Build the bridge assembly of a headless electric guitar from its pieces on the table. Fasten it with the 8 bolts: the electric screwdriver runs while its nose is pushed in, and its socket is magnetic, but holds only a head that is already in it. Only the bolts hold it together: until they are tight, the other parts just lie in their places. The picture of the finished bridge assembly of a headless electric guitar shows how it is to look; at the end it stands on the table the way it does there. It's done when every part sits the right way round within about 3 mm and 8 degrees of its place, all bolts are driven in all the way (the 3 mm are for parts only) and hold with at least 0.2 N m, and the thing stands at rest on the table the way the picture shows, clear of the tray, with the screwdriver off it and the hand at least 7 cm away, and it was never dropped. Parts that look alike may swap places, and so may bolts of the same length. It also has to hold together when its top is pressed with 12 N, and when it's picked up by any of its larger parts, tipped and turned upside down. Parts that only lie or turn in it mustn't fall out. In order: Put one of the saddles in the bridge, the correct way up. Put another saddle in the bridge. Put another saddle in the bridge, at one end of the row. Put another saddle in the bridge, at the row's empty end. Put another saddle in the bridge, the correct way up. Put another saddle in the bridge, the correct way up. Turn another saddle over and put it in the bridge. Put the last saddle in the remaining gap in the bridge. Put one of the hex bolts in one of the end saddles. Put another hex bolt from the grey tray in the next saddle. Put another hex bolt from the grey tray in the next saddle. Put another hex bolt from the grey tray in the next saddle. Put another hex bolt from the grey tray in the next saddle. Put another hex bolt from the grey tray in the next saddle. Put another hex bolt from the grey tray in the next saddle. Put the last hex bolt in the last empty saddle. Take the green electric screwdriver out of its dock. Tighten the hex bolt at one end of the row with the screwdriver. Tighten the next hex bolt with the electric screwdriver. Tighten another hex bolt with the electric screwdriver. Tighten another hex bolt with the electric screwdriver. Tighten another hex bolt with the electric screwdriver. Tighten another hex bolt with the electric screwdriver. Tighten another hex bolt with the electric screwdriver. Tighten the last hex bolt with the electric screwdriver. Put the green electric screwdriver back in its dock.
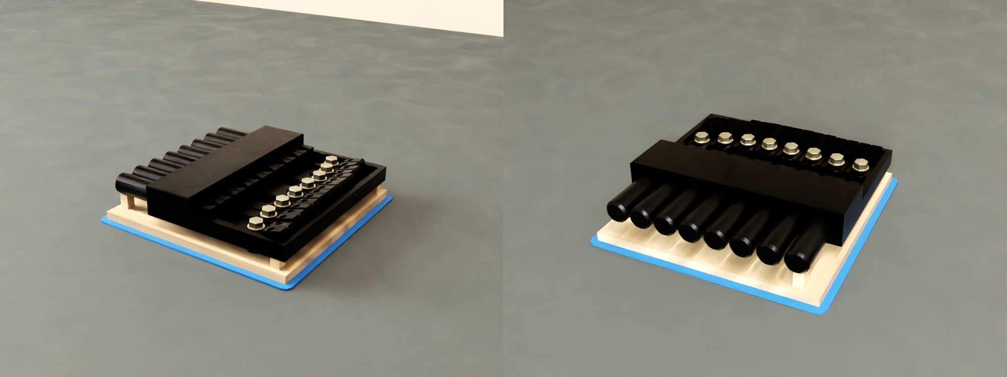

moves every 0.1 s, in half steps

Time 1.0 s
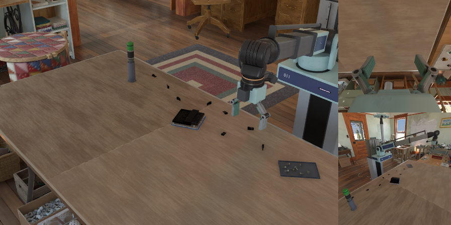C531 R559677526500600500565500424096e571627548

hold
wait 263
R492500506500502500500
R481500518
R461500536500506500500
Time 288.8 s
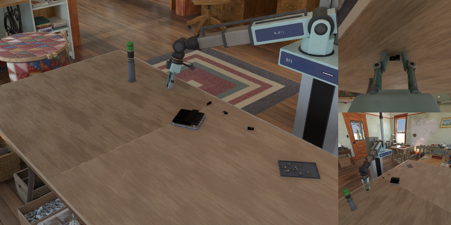C531 R497761760475597496516500401037e534699755

hold
hold
hold
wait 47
R500490498
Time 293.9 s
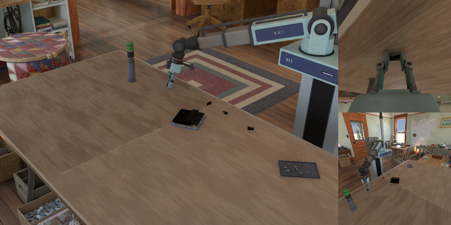C531 R497761760475597496516500401027e534699755

R501476496498502500500
R510470482489516493500
R523474462481534485500
R536482443470550477500
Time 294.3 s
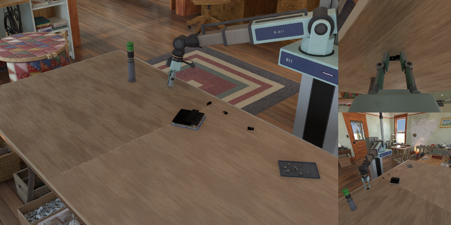C531 R498757757477597493508495400027e534696754

R544486432464562469500
R548490427461568466500
R550492425459570466500
R550496423459570466500
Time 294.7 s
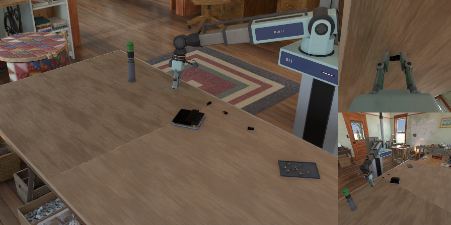C531 R506755745489597479468476408027e535694751

R550498423459570466500
R550500423459570466500
R550500423461570466500
R552500424458570468500
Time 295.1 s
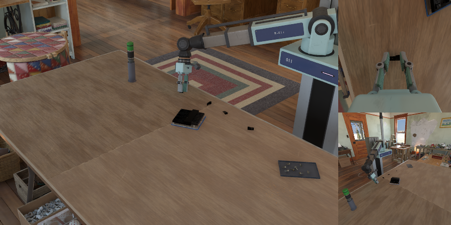C531 R515755732495591459429468437027e541697749

R553502422458570468500
R553502422458572468500
R553504422459572466500
R552506424461570466500
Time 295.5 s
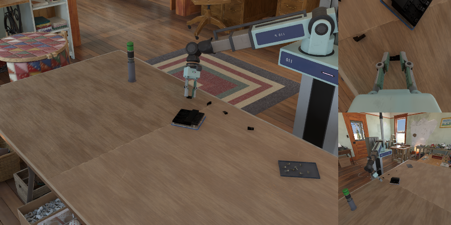C531 R522755720491582443407472475027e552702746

R552508424461568466500
R549508431464562471500
R543508438467556474500
R535510455476544480500
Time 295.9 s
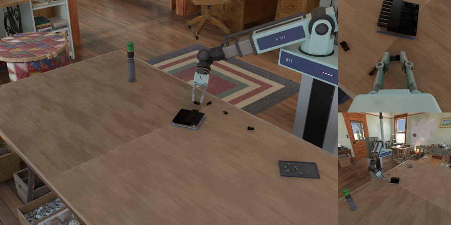C531 R531757708480570431402489517027e566708740

R524514467483532486500
R515516481490518491500
R506518491
R500514498
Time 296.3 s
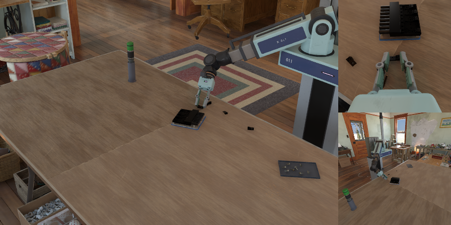C531 R535759702473565429407500536027e572711737

R500508500500500500515
R500504500500500500507
hold
hold
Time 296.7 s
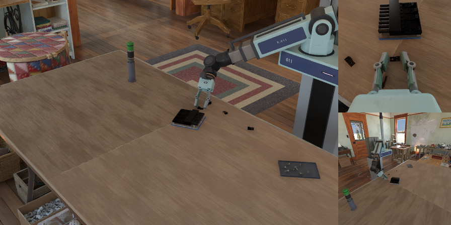C531 R535760702473565429407500536034e572712737

hold
hold
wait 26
R500498500
R500486500502498500500
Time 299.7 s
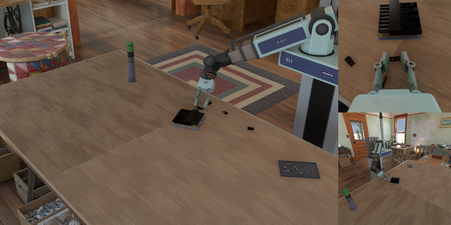C531 R535760702473565429407500536034e572712737

R500474500504494501500
R500470500515476507500
R498474502526458512500
R496480501535440516500
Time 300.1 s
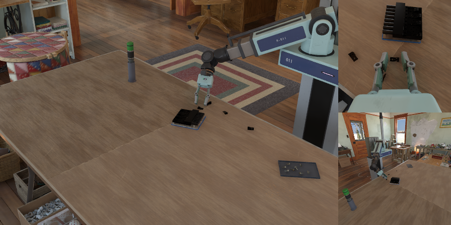C531 R535756702481570432402493520034e569707736

R494486501541432518488
R494490501543428520500
R494494499545426520500
R494496499545426520500
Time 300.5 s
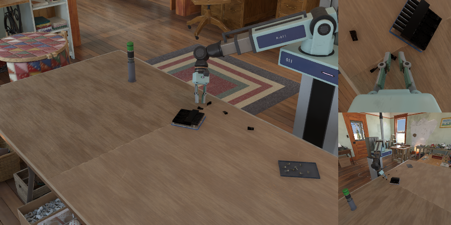C531 R534754702498585447405482475023e560699730

R496498499545426518500
R496500499545426518500
R496502499545424518500
R497506497545426520500
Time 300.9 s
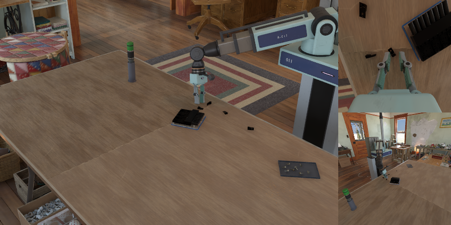C531 R533754702506596473428485432022e554693719

R498508498543428520500
R498510498539436517500
R500512500534446514500
R498518500523464509500
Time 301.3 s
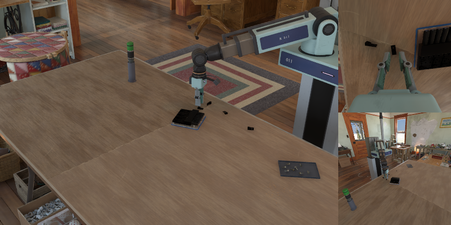C531 R533756702502600496458497409022e555692707

R500522500513478507500
R500518500
R500512500
R500504500
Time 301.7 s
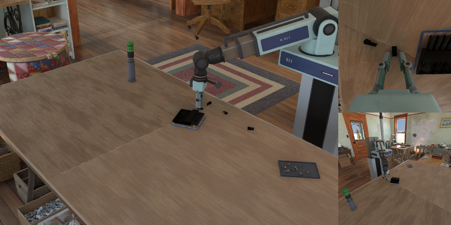C531 R533759702500600500464500407022e557695704

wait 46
R500502500
R500504500
R500508500
R500510500
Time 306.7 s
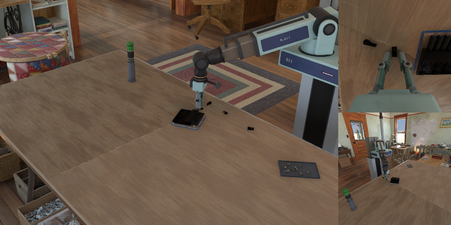C531 R533759702500600500464500407022e557695704

R500510500
hold
R500504500
hold
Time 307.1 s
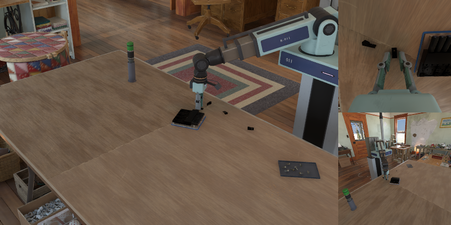C531 R533761702500600500464500407022e557696704

R500502500500500500487
R500500500
hold
hold
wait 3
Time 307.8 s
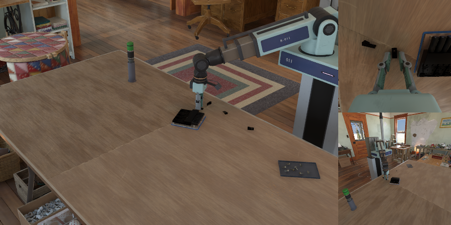C531 R533761702500600500464500407013e557696704

hold
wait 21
R500496500
R498480500
R492460492502500502500
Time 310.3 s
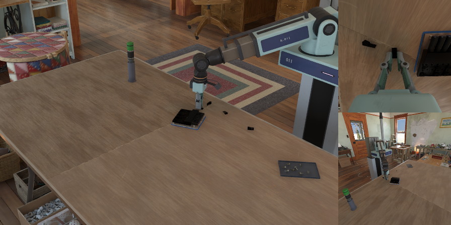C531 R533760702500600500464500407012e557696704

R474440471503500505500
R454434449504502509500
R431444425505502513500
R418462411507502516500
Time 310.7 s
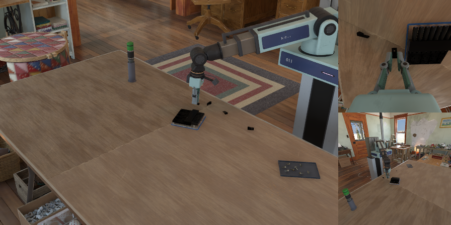C531 R526750695495600502464500407012e553687697

R411484404506500518500
R416500409505500515500
R431516425503500513500
R449528445504502511500
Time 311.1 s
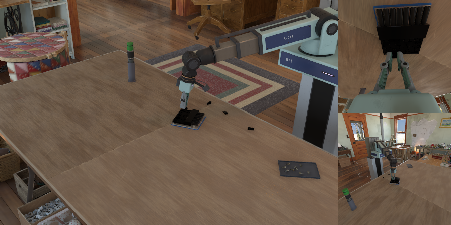C531 R514748681487599506463501407012e543687682

R470532469
R487528487
R497518495
hold
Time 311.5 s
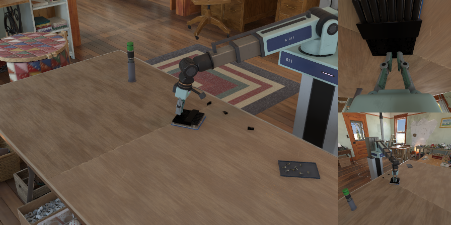C531 R508753675483598507463500407012e541692678

hold
hold
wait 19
R500500502498500500500
hold
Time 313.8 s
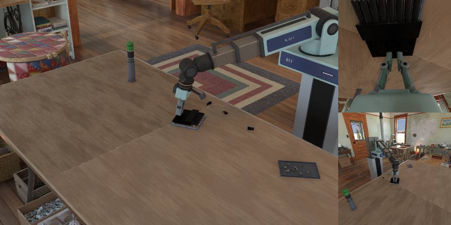C531 R508754675484598506463500407012e541692678

hold
R500502500
hold
hold
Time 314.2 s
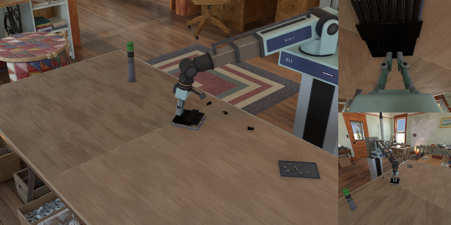C531 R508754675484598506463499407012e541692679

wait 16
R500502500
hold
R500506502
R500506502
R500506500
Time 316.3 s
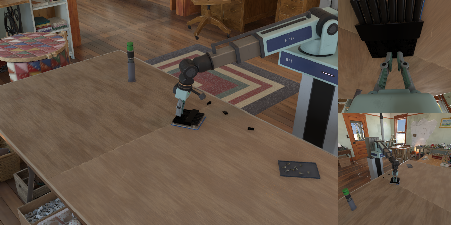C531 R508754676484598506463500407012e541693679

R500506500
hold
hold
hold
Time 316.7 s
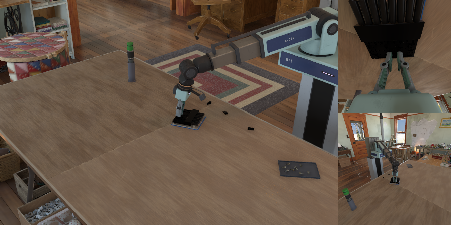C531 R508755676484598506463499407012e541693679

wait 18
R500500498502500502500
hold
hold
hold
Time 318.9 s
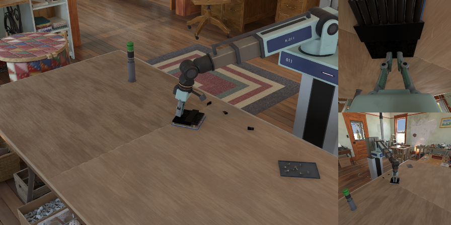C531 R509755675483598507463500407012e542693678

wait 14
R500500500500500500514
R500500500500500500504
hold
hold
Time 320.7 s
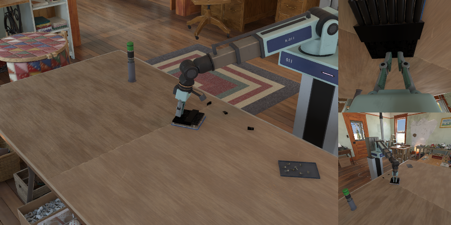C531 R509755675483598507463500407017e542693678

hold
hold
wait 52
R500488500
R500474500
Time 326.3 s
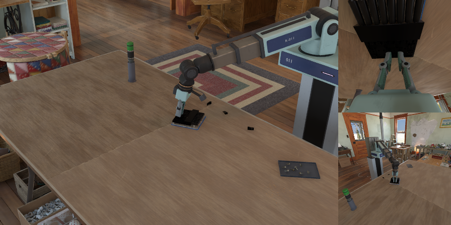C531 R508755675483598507463500407016e542693678

R500466502
R500468502
R500478502
R500488500
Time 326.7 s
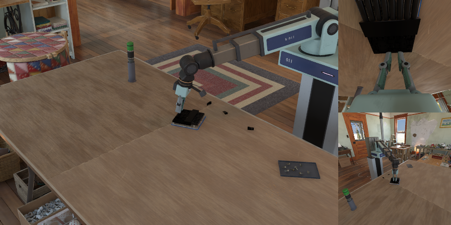C531 R508750676483598507463500407016e542689679

hold
hold
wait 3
B500501500
B500507500
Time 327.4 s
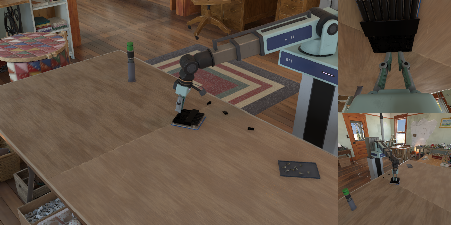C531 R509749676483598507463500407016e542688678

B500518500
B500532500
B500544500
B500553500
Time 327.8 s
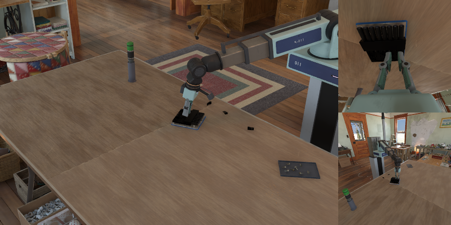C531 R518749664483598507463500407016e550688669

B500559500
B501562500
B501563501
B500561501
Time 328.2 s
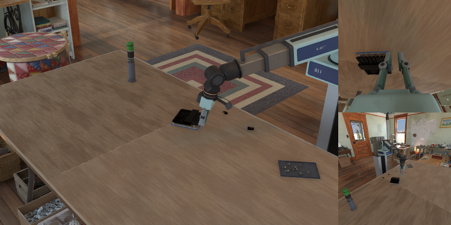C531 R534749646483598507463500407016e567688649

B500555500
B500546500
B500536500
B500524500
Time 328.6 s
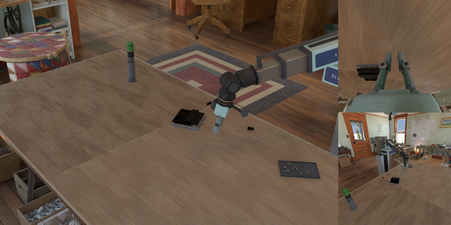C531 R549749629482598507463500407016e581688633

B500511500
hold
hold
hold
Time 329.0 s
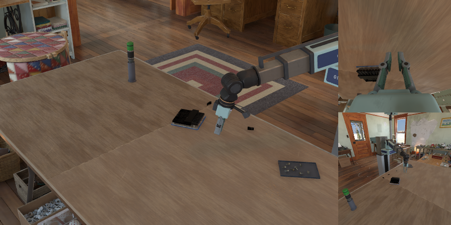C531 R549749628483598507463500407016e583688631

hold
hold
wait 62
R503494503500504498521
R510482509499510496500
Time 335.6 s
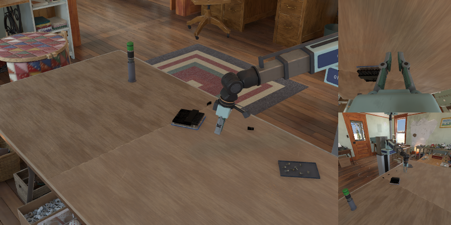C531 R549749628483598507462500407016e583688631

R527474518495526493500
R548472532492546488500
R566478544488562483500
R576484552484574480500
